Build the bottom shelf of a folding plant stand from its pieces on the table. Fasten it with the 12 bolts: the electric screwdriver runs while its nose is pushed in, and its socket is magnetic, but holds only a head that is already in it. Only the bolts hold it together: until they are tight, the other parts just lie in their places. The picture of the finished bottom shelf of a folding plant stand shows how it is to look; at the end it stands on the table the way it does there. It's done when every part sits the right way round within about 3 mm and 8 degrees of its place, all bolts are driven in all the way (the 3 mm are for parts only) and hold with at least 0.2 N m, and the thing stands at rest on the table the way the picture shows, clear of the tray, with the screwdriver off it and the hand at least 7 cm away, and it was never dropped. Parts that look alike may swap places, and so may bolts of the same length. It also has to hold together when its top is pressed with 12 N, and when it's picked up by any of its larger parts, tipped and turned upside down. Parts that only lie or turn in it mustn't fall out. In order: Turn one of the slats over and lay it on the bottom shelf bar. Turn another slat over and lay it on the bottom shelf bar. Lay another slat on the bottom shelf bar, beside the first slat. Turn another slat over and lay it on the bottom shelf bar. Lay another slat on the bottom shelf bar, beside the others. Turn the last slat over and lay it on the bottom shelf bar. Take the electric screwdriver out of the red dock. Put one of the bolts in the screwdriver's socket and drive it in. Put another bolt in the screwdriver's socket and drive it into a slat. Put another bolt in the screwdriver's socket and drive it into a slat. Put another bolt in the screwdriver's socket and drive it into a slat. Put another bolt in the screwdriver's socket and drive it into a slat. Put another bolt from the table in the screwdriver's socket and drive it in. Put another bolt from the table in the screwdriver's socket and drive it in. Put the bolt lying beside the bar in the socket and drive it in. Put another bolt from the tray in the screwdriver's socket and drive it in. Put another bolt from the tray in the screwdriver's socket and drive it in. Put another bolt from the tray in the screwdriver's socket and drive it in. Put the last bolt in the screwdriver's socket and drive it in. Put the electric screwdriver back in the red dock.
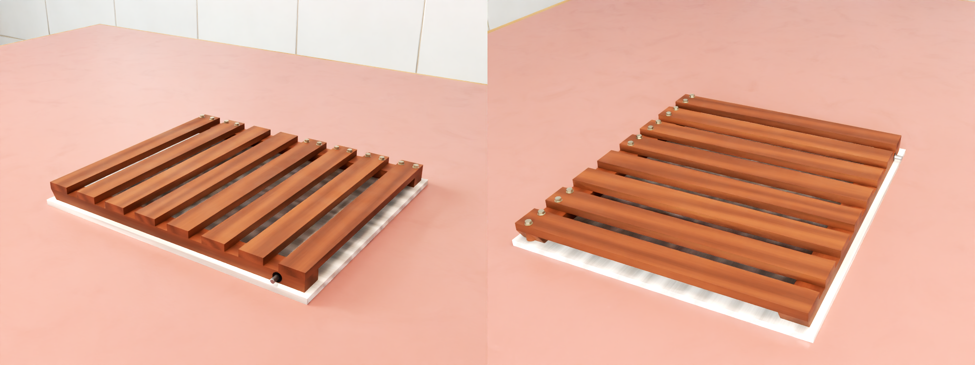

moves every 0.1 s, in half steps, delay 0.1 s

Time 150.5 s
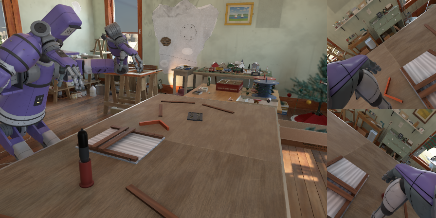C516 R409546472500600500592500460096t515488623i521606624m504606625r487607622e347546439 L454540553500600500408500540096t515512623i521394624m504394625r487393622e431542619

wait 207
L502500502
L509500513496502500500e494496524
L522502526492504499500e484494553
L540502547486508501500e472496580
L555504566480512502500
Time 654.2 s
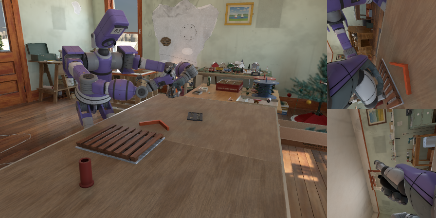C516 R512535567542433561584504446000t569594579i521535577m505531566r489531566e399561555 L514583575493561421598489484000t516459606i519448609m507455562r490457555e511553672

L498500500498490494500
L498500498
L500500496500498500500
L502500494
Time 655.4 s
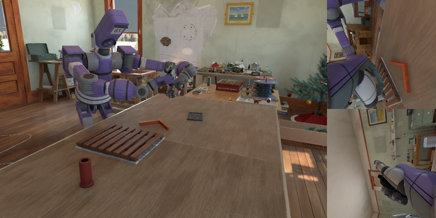C516 R512535567542433561584503446000t569594579i521535577m505531566r489531566e399561556 L514582575496561421598488486000t516459606i519448609m507455562r490457555e511552673

L496500498500502500500
L498500498
L500500496
L502498498500502502500
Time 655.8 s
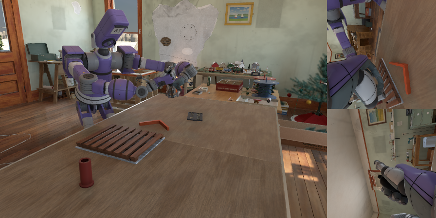C516 R512535567542433561584504446000t569594579i521535577m505531566r489531566e399561555 L514582575495561421598488485000t516459606i519448609m507455562r490457555e511552673

L502498500
hold
Li503515488
R500500502
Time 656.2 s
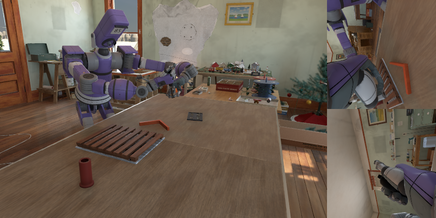C516 R512535567542433561584503446000t569594579i521535577m505531566r489531566e399561555 L514582574494561421598489484000t517459606i519448609m507455562r490457555e511552672

hold
hold
Lt504485490
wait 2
L500500500498494496500
L500500502497484492500
L498500502497480490500
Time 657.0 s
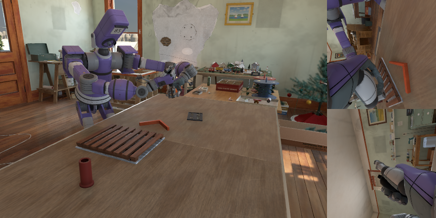C516 R512535567542433561584503446000t569594579i521535577m505531566r489531566e399561555 L514582574496560420598488486000t517459606i519448609m507455562r490457555e511552673

L498500500497478490500
L498500500495476490500t505485490
L498500500495476490500
L498500500497480492500
